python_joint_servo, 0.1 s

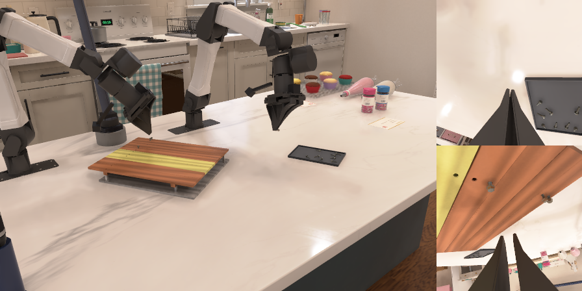R joints 61 -6 125 18 80 -6, 219 32 849, 18 66 -73, -95 31 5, 10. L joints -12 19 91 55 74 -11, 438 340 847, 31 -21 -93, 5 98 -21, 2. Camera 1176 -420 1209, -75 55 -37, 60 80 -3
right.servo_j([1.059, -0.096, 2.185, 0.319, 1.402, -0.111])
right.gripper.move(0.010)
left.servo_j([-0.207, 0.327, 1.584, 0.961, 1.294, -0.186])
left.gripper.move(0.002)

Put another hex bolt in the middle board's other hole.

right.servo_j([1.010, 0.060, 1.974, 0.410, 1.200, -0.284])
right.gripper.move(0.049)
left.servo_j([-0.187, 0.138, 1.783, 0.885, 1.167, -0.299])
left.gripper.move(0.000)
